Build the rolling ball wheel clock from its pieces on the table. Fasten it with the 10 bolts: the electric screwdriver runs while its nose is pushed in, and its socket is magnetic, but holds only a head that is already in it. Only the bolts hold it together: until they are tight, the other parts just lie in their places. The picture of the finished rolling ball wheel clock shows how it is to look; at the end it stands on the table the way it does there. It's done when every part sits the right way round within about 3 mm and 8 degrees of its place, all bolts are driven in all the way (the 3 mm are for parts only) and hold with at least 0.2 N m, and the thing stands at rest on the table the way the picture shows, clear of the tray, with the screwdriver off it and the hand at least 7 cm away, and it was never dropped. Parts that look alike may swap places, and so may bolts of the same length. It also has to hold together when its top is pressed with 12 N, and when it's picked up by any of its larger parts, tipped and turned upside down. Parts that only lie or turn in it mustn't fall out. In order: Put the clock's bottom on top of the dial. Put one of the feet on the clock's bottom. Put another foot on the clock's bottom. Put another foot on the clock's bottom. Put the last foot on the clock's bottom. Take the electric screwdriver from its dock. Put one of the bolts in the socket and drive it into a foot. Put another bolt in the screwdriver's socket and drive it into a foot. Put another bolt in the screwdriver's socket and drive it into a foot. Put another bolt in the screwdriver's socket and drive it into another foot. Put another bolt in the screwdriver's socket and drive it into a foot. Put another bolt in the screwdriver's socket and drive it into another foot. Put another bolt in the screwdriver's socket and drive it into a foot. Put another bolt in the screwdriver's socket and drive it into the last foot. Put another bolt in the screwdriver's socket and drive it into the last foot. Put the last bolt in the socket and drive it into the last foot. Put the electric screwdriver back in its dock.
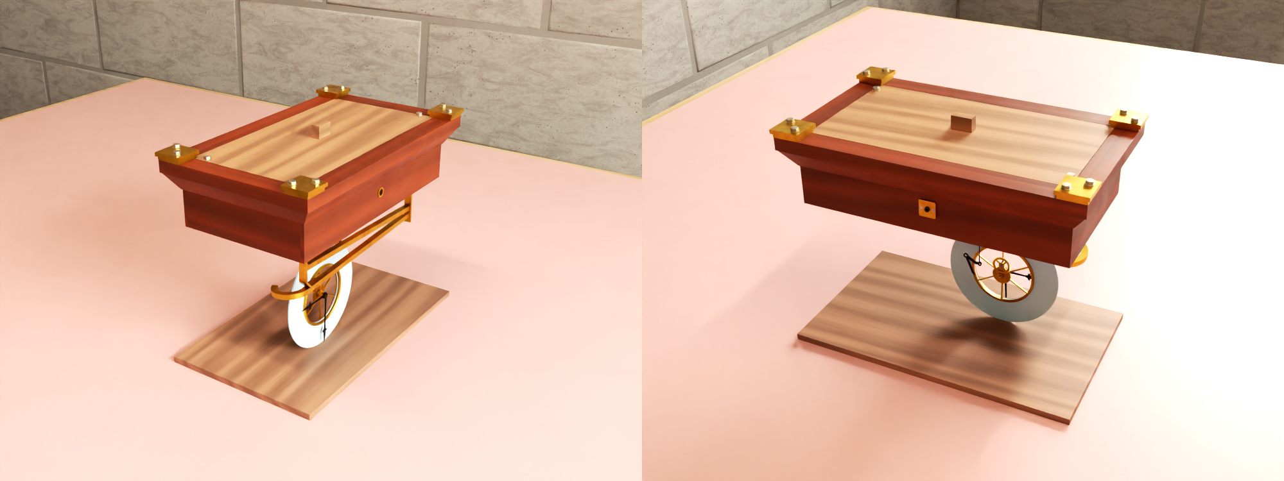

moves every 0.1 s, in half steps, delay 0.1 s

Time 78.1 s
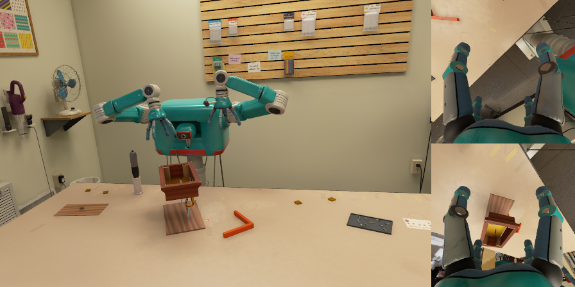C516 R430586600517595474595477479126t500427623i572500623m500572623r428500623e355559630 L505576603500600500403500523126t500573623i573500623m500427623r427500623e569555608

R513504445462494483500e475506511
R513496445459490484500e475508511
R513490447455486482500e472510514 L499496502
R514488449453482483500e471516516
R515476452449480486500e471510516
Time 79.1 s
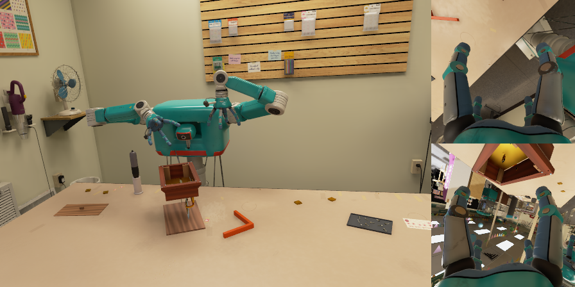C516 R439573575560534427579463548126t500427623i572500623m500572623r428500623e340562639 L504575603500600500403500523126t500573623i573500623m500427623r427500623e569555608

R512446503444466497500e479498519 Le502502501
R507440503445464500500e481488518
R501442507448464503500
R497452512452464509500e486482516
R489458510456466516500 Le499506497
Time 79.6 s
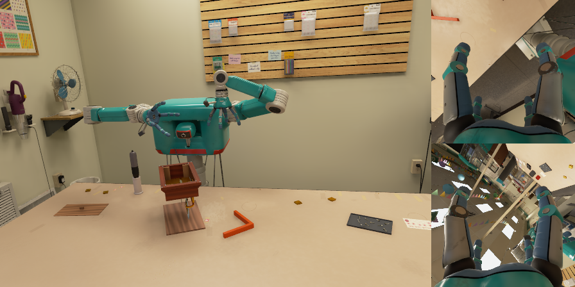C516 R441559576582501443557498582126t500427623i572500623m500572623r428500623e335559643 L505576603500600500403500522126t500573623i573500623m500427623r427500623e569554609

R482470512461466524500
R473484512467468529500e492472518
R462496512473468536500
R451516507480472541500e493474516
R439522504483478547500e493478516
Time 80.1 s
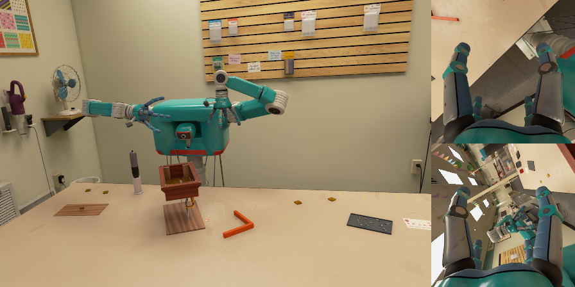C516 R432557579594515469524537590126t500427623i572500623m500572623r428500623e333551649 L505576603500600500403500523126t500573623i573500623m500427623r427500623e569555608

R425534502490482552500
R412540501498486554500e496474520
R400538499502492555500e495478517
R386536500507498558500
R380530504511502555500e496478518
